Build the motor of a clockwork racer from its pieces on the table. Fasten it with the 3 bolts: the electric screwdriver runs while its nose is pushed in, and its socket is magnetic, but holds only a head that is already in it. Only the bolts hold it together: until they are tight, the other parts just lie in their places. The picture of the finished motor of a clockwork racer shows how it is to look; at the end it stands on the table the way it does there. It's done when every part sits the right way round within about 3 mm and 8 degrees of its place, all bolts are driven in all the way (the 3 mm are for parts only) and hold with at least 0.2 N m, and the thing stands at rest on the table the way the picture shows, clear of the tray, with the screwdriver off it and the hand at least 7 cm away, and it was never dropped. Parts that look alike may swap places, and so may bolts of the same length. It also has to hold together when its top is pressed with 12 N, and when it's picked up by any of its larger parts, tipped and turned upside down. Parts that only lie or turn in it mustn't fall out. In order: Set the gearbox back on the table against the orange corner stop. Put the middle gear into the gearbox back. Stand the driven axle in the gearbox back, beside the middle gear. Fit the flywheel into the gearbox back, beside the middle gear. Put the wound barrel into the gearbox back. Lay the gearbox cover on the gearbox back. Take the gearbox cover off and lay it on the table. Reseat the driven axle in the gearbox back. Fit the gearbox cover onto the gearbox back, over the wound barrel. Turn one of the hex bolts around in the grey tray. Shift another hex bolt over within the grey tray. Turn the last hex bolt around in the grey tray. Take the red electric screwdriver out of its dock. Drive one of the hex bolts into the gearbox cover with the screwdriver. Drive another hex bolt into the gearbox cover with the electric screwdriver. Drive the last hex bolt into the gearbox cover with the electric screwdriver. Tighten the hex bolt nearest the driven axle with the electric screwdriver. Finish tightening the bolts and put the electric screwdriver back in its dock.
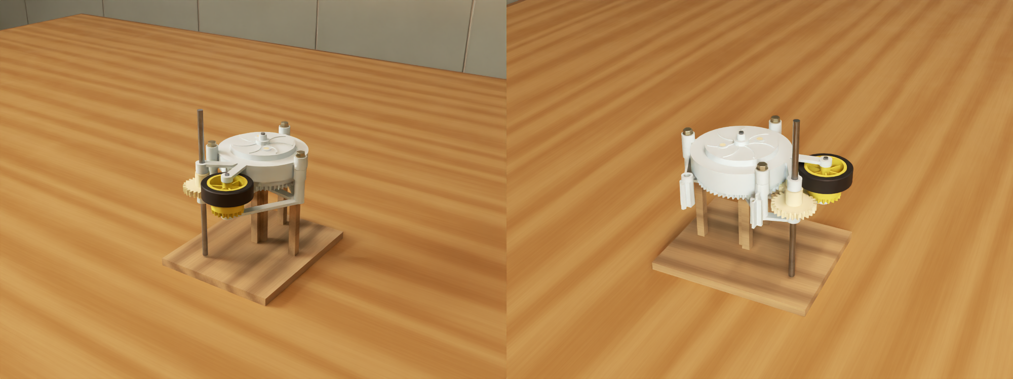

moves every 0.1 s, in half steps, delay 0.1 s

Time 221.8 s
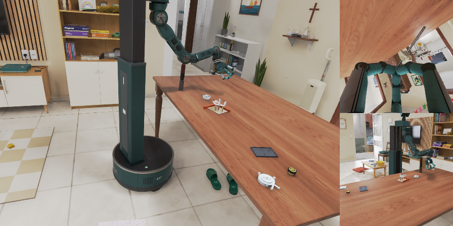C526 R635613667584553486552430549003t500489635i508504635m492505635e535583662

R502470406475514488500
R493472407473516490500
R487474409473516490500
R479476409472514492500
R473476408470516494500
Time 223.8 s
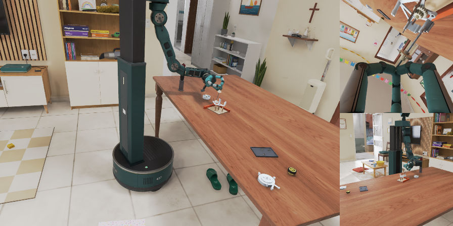C526 R600615603560509421579504561002t500489635i508504635m492505635e515596649

R500500500
hold
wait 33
R500500500500496500500
R500500502500490500500
R498500502500488500500
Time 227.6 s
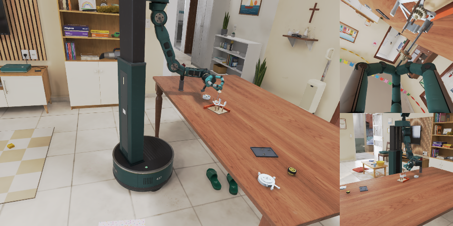C526 R600615603562509422578503563002t500489635i508504635m492505635e515596649

R498500500500490498500
R500502500500490498500
R500502500500488500500
R500502500500488500500
R498502500498488500500
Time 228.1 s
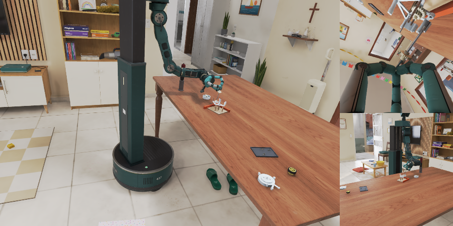C526 R600616603570509430571503571002t500489635i508504635m492505635e508598648

R498502502498490500500
R500502502500490500500
R500502500500488500500
R500502500500488500500
R500500500500488498500
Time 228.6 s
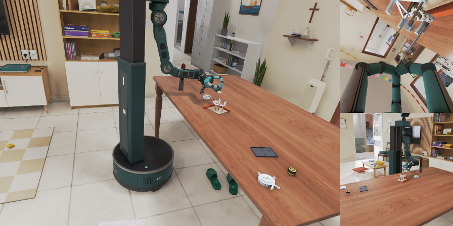C526 R600616603577509437563503578002t500489635i508504635m492505635e503600646

R500502500500490500500
R500502500500490500500
R500502502500488500500
R498504502500490500500
R498508500500494500500
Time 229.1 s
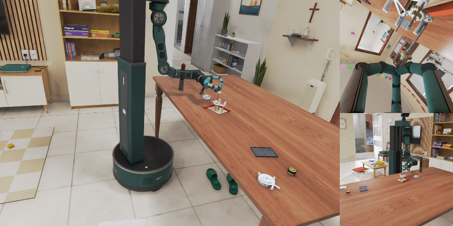C526 R601617604584509446554503584002t500489635i508504635m492505635e498601645

R500508500500496500500
hold
hold
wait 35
R500502498
R500504498
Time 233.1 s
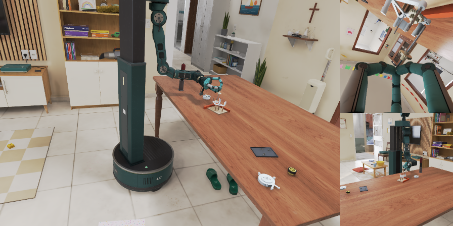C526 R601618604585509448552503585002t500489635i508504635m492505635e496601645

R500504500
hold
R500502500
hold
R500502498
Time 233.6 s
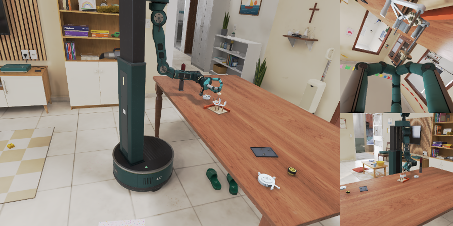C526 R601619604585509448552503585002t500489635i508504635m492505635e496601645

hold
R502502500
hold
hold
R500502500
hold
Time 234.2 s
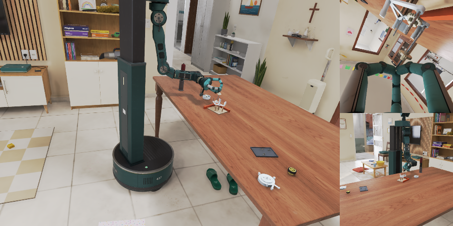C526 R601619604585508448552503585002t500489635i508504635m492505635e497601645

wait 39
R500498500
R500496500
R500492500
hold
R500496502
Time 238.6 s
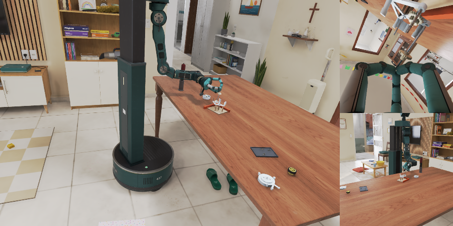C526 R601618604585509448552503585002t500489635i508504635m492505635e496601645

hold
hold
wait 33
R498500500500498500500
R496500500500496500500
R496502500500494500500
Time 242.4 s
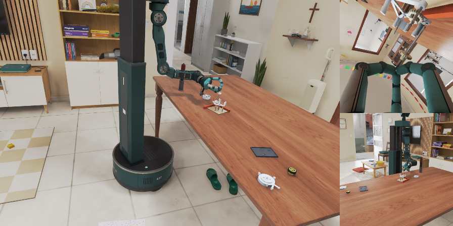C526 R601618604585509448552503586002t500489635i508504635m492505635e496601645

hold
R500502500
R500504502
R502504500
hold
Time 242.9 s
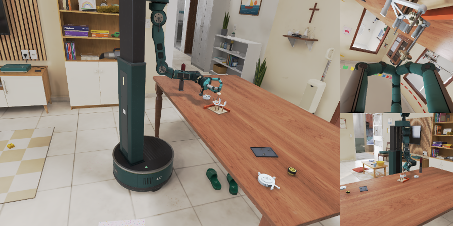C526 R600619604586509451549503587002t500489635i508504635m492505635e494602645

hold
R500502500
hold
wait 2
R500502500
hold
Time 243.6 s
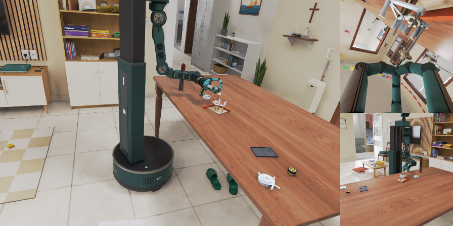C526 R601619604586509451549503587002t500489635i508504635m492505635e495602645

hold
hold
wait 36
R492500502499498490500
R482502503495498478500
R482512503495500480500
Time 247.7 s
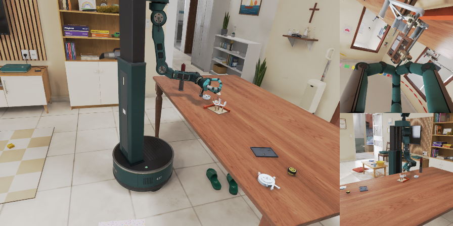C526 R600619604587504451549501587002t500489635i508504635m492505635e494602645

R492522504
R500530502
R502534500
R500532498
R498526500
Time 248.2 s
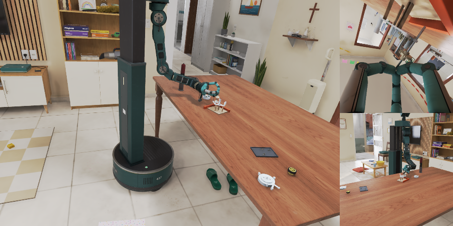C526 R598626604587497451549499587002t500489635i508504635m492505635e495602645

R498518500
R500510500
hold
R502502500
R500504500
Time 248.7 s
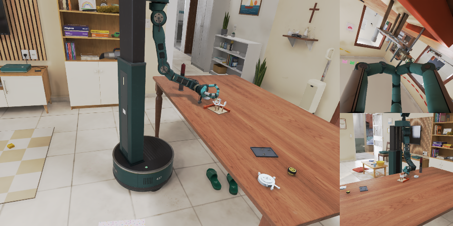C526 R598630604587497451549499587002t500489635i508504635m492505635e497601645

hold
R500502500
R500502500
R500502500
R500502500
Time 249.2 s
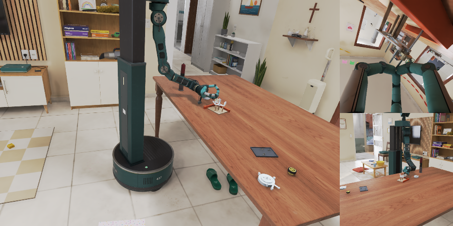C526 R598631604587497451549499587002t500489635i508504635m492505635e498601645

R500502500
hold
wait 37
Rt500501500i500500499m500500499
Rt500498501i503502501m497502501
Rt500496501i505503501m496503501
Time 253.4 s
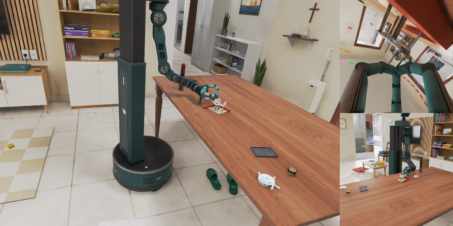C526 R598631604587497451549499587002t500489635i508505635m492505635e498601645

Ri505503502m496503502
Ri503502501
Rt500497501i503502501m496502501
Rt500496500i503502500m496502500
hold
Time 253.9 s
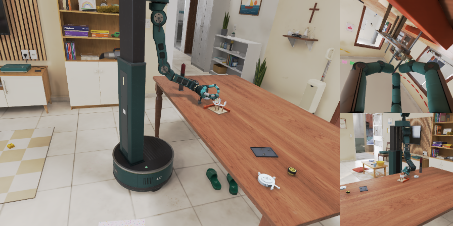C526 R598631604587497451549499587013t500485636i513508636m487507637e498601645

Rt500498500
R496500502
R486500507
R475498515
R471492516
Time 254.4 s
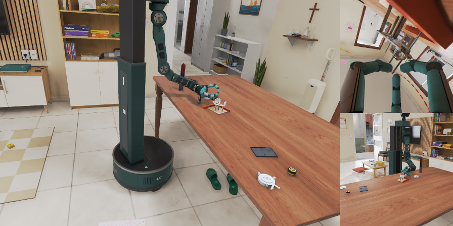C526 R597631605587497451549499587020t500482637i516509636m484509637e497601645

R475484513
R483476509
R488468507
R492466506
R492466506
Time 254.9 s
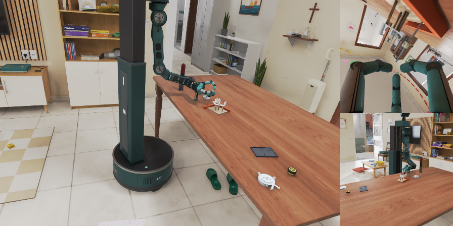C526 R591626608587497451549499587020t500482637i516509636m484509637e488602645

R492464504
R494464504
R496460502
R496454502
R498446500
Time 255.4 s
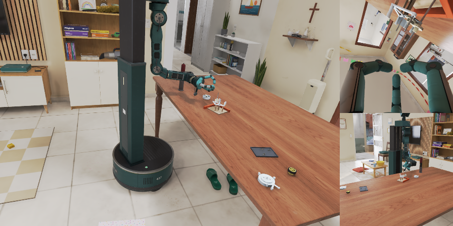C526 R589617609587497451549499587020t500482637i516509636m484509637e484602644

R500442500
R500446500
R500460500
R500480500
hold
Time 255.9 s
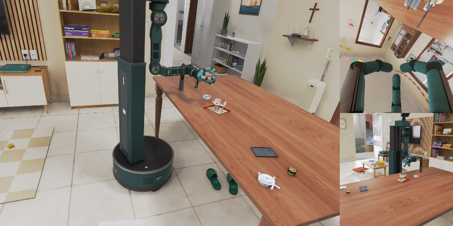C526 R589602609587498451549499587020t500482637i516509636m484509637e482602644

hold
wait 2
Rt500499501i501501501m499501501
Rt500488510i511506510m489506510
Rt500466517i531518518m469518518
Rt500448516i544525516m457525516
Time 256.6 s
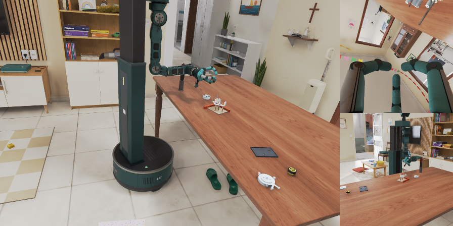C526 R589601609587497451549499587032t500475643i521512642m479512642e482602644

Rt500451507i542524507m458524507
Rt500467500i532518499m469518499
Rt500483497
hold
hold
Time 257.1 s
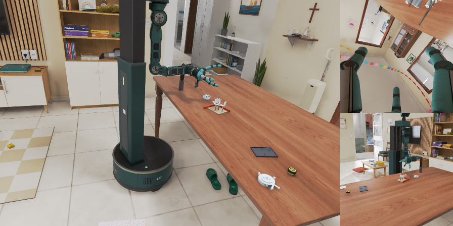C526 R589601609587497451549499587146t500419654i571541653m430541654e482602644

hold
B500500498
R498500496 B500500494
R499500490500502500500 B500500488
R497500482500504500500 B500500482
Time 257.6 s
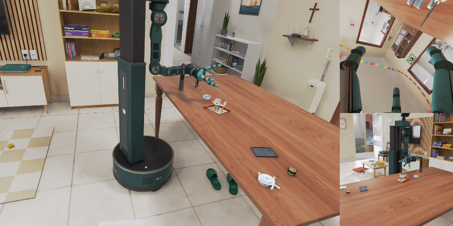C526 R588601608586497450550499587148t500416653i573542653m428542653e481602644

R495500478500506500500 B500500475
R495500478500506500500 B500500470
R494500478500506500500 B500500464
R494500480500504500500 B500500459
R493500480500504500500 B500500454
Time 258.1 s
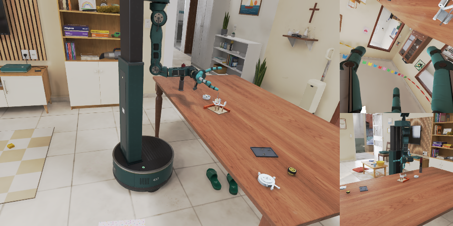C526 R583601588577497437563499577148t500416653i573542653m428542653e483602642

R492500481500504500500 B500500449
R492500483500504500500 B500500444
R491500483500506500500 B500500440
R491500486500506500500 B500500437
R491498488500504500500 B500500432
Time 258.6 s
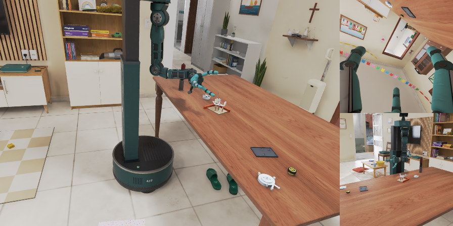C526 R568601561559497419581499559148t500416653i573542653m428542653e485602639

R490498488500504500500 B500500428
R490500489500504500500 B500500425
R492500491 B500500424
R492500493500502500500 B500500421
R492500493 B500500418
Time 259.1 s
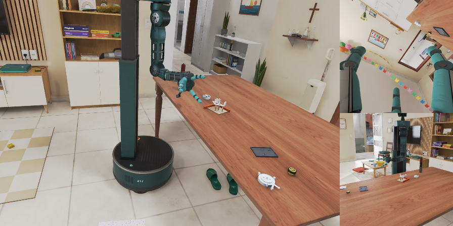C526 R541601533532497405595499532148t500416653i573542653m428542653e486602633

R492500496500502500500 B500500417
R493500498500502500500 B500500416
R496500498500502500500 B500500415
R496500499500502500500 B500500414
B500500415
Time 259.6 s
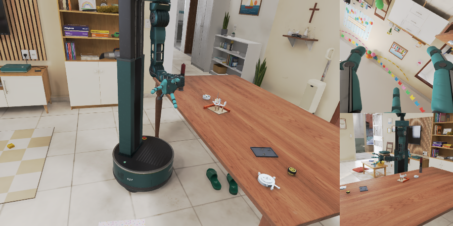C526 R507601515502497400600499502148t500416653i573542653m428542653e485602627

B500500415
B500500417
R502500501 B500500419
R506500501 B500500421
R506500501500498500500 B500500422
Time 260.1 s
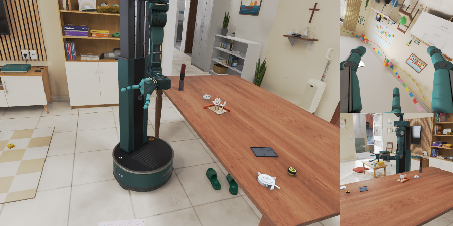C526 R464601509467497406594499467148t500416653i573542653m428542653e482602621

R507500498 B500500425
R508500500500498500500 B500500428
R513498499500498500500 B500500432
R513500498500496500500 B500500436
R515500496 B500500440
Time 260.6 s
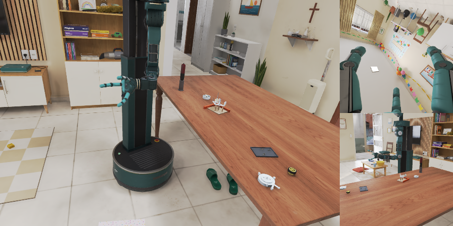C526 R433601513444497417583499444148t500416653i573542653m428542653e479602617

R516500495500496500500 B500500444
R516500494500496500500 B500500450
R516500494500496500500 B500500455
R518500493500496500500 B500500460
R517500493500494500500 B500500465
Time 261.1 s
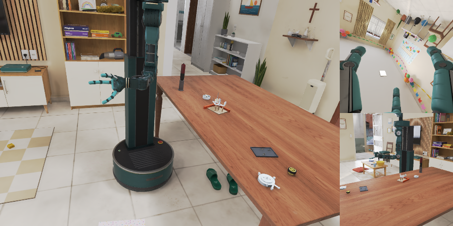C526 R414601520431497427573499431148t500416653i573542653m428542653e475602615

R517500492500494500500 B500500470
R519500491500496500500 B500500476
R519500491500496500500 B500500482
R521498490500494500500 B500500488
R520498490500494500500 B500500494
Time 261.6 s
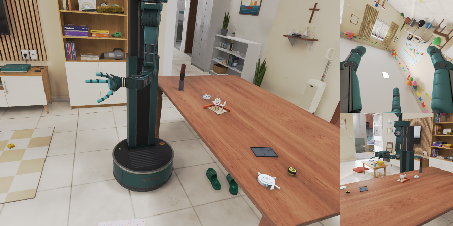C526 R408601523428497431569499428148t500416653i573542653m428542653e473602615

R520500490500494500500
R517500493
R511500496500496500500
R505500497
hold
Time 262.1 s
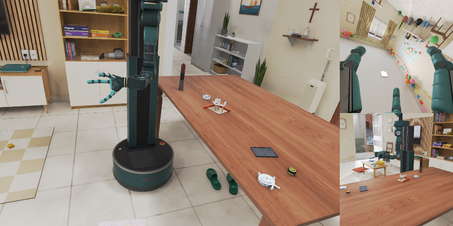C526 R412601521431497428572499431148t500416653i573542653m428542653e473602616

hold
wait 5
B503500500
B508500500
B514500500
B520500500
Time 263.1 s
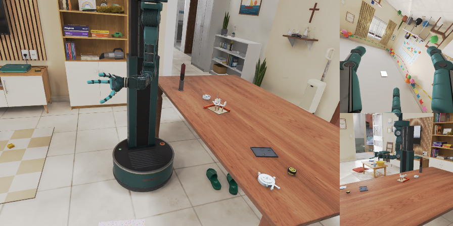C526 R413601520431497428572499431148t500416653i573542653m428542653e474602614

B526500500
B532500500
B537500500
B542500500
B547500500
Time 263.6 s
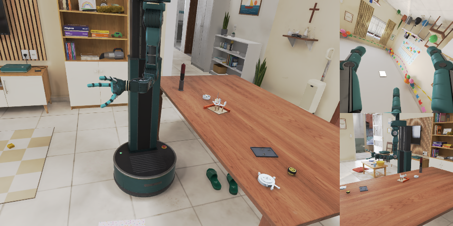C526 R418601505431497428572499431148t500416653i573542653m428542653e479602600

B552500501
B556500501
B560500500
B563500500
B566500500
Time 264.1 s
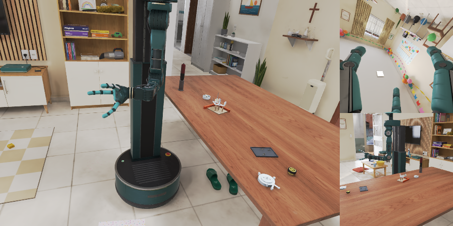C526 R428601478431497428572499431148t500416653i573542653m428542653e488602572

B568500501
B570500501
R502500498 B571500501
R500500500 B573500500
B574500500
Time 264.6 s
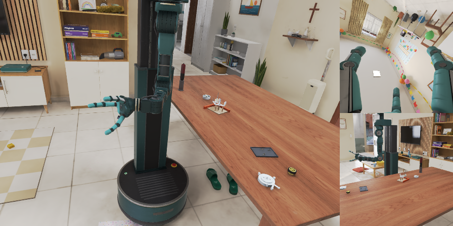C526 R440601442431497428572499431148t500416653i573542653m428542653e501602537

B573500500
B572500501
B571500501
B569500500
B567500500
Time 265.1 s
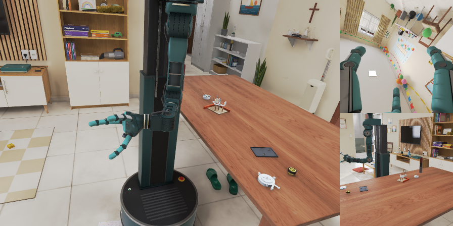C526 R454601404431497428573499431148t500416653i573542653m428542653e514602499

B565500500
B562500501
B558500501
B554500500
B550500500
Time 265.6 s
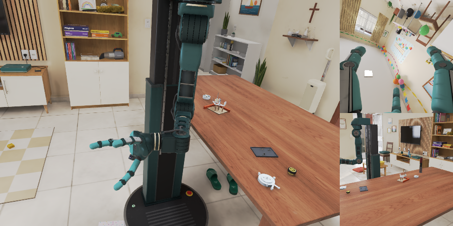C526 R466601371431497427573499431148t500416653i573542653m428542653e526602466

B545500500
B540500500
B535500500
B529500500
B523500500
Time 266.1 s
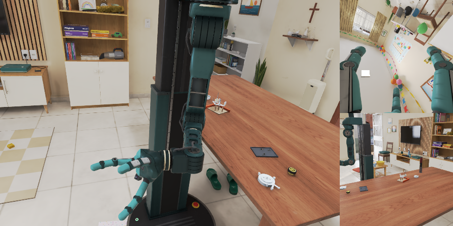C526 R474601348431497427573499431148t500416653i573542653m428542653e534602444

B518500500
B512500500
B506500500
hold
hold
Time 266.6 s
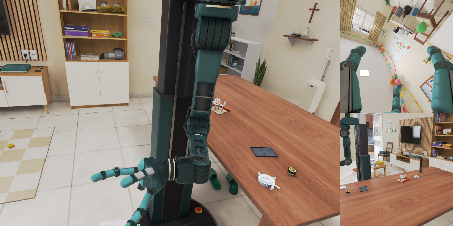C526 R477601340431497427573499431148t500416653i573542653m428542653e537602436

hold
hold
hold
hold
hold
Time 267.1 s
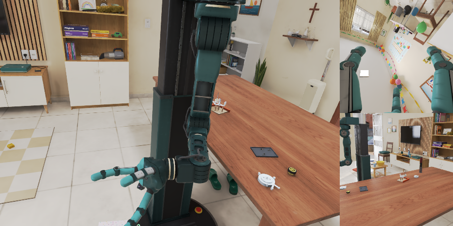C526 R477601340431497427573499431148t500416653i573542653m428542653e537602436

hold
hold
hold
E503500
E516500
E539500
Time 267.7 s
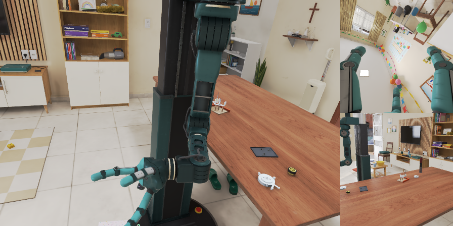C526 R477601340431497427573499431148t500416653i573542653m428542653e537602436

E568500
E596500
E622500
E642500
E657500
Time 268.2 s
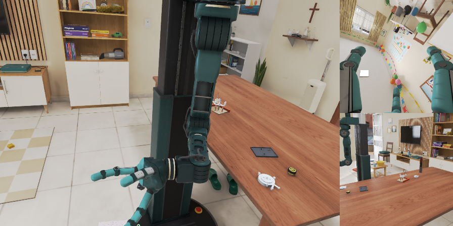C526 R477601340431497427573499431148t500416653i573542653m428542653e537602436

E665500
E666500
E660500
E648500
E629500
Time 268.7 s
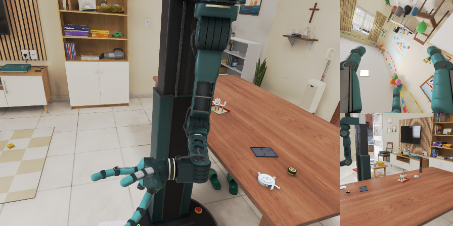C526 R477601340431497427573499431148t500416653i573542653m428542653e537602436

E605500
E576500
E545500
hold
hold
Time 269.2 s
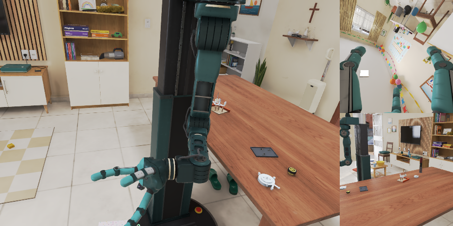C526 R477601340431497427573499431148t500416653i573542653m428542653e537602436

hold
hold
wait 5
R502500500t500503500i498499500m502499500
R514504495492496493500t500509500i493496500m507496500
R531508490485490485500t500512500i490494500m509495500
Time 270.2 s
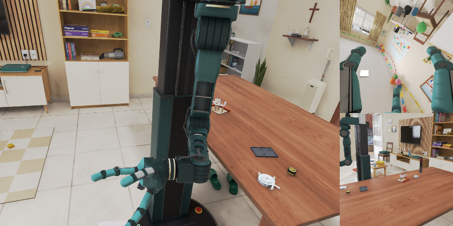C526 R477601340432497427573498432148t500417653i572541653m429541653e537602436

R551512484476486474500t500511499i491495499m509495499
R568516481471484466500t500508500i491495499m508495499
R584518480467482459500t500505500i491495500m509495500
R594520481467480455500t500505500i490494500m510494500
R595522485470482453500t500505500i490494500m510494500
